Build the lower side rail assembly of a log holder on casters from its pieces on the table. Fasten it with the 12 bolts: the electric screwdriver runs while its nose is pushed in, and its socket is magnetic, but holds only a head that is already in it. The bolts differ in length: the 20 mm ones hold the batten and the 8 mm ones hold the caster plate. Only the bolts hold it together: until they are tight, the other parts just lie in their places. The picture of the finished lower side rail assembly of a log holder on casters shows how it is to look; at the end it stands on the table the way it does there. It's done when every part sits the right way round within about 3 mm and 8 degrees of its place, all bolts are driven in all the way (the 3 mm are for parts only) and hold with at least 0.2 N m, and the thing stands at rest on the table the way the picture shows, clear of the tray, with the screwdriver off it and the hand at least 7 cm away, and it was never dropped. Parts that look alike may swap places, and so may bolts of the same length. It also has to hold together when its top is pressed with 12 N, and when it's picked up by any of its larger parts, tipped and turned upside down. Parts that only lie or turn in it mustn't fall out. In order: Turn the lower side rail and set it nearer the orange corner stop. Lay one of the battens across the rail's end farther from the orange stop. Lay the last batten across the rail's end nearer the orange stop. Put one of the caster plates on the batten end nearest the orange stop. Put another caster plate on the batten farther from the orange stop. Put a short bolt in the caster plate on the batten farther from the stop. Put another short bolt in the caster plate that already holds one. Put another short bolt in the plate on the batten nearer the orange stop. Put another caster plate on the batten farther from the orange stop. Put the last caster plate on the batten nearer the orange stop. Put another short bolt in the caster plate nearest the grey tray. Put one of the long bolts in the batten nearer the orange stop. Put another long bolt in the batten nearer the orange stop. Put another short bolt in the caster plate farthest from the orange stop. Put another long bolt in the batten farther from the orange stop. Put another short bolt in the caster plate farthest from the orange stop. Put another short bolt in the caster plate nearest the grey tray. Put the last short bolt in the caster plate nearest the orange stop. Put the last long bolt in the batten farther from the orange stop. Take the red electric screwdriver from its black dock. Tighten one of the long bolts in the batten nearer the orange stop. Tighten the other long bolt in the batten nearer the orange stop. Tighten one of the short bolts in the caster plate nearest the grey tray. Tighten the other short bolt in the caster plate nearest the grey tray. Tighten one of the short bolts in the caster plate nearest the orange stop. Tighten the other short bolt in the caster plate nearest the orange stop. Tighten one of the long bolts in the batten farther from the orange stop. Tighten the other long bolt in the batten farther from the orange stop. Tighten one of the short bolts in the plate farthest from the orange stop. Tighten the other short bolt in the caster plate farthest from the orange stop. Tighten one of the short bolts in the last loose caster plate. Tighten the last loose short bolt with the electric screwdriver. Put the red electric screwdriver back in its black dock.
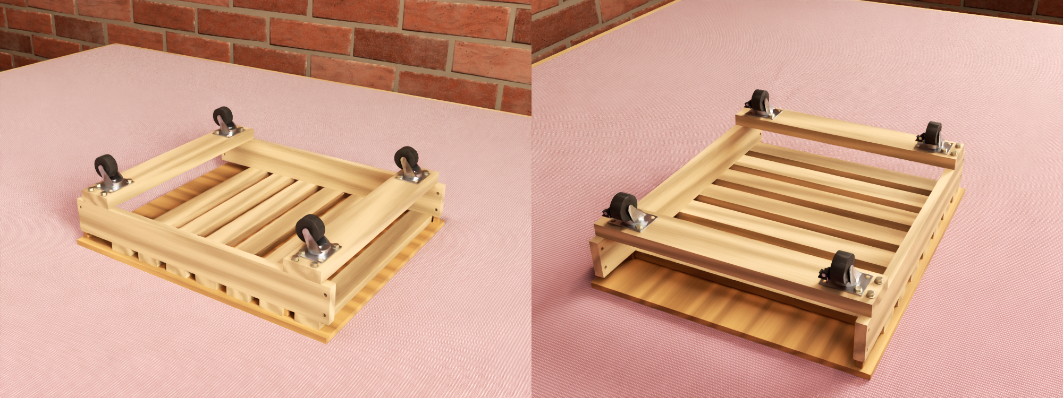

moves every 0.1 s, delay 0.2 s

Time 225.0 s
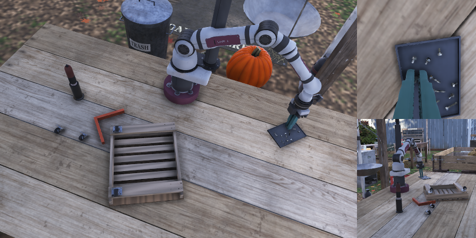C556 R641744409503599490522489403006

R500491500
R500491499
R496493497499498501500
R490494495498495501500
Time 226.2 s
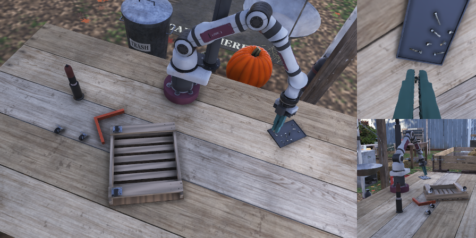C556 R617732396499596473561480424006

R449491476494479518500
R450490476496479520500
R450490475497480522500
R449490475499480523500
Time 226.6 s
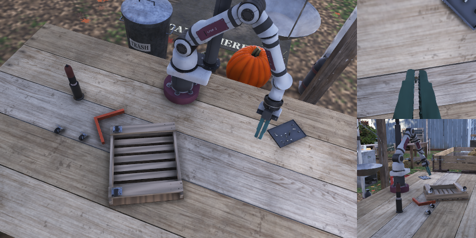C556 R595728385489592462586490451006

R449491476501481524500
R448493477503482525500
R447493478505482526500
R447493477507483526500
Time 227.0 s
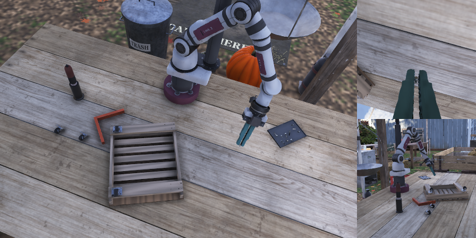C556 R574725373472585456596521479006

R448493477509484527500
R448494477512485527500
R448495477514486527500
R448495477516487526500
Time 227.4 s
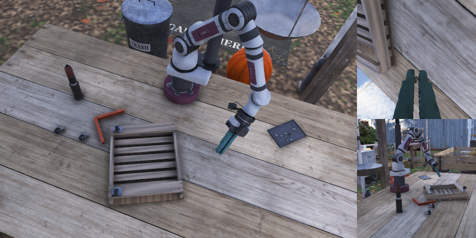C556 R551722363453576455583556507006

R448495478519488525500
R448496478521488525500
R448496479522489524500
R450497479523490523500
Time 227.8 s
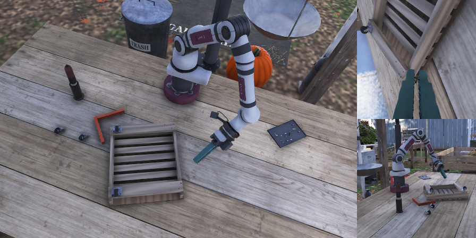C556 R529720352434565463553575539006

R450497479525491522500
R450498479526492521500
R450498479527493519500
R451498479528494518500
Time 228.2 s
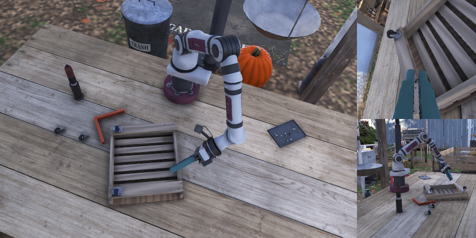C556 R507719342419552474520567571006

R452500479529494517500
R452501478528495515500
R455503480526496513500
R460505483522497511500
